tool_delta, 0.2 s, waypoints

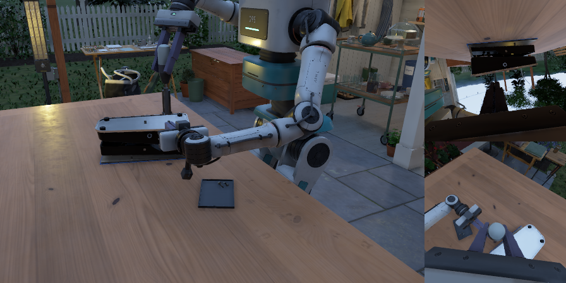R -143 196 1018, -30 86 -41, -81 0 58, 37. L -129 373 1021, -37 10 92, -93 -1 -37, 3. Base. Camera 1282, 0 38 92, 100 0 0

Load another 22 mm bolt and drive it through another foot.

R494499504500500500463 L500500500500500500498 B500500500
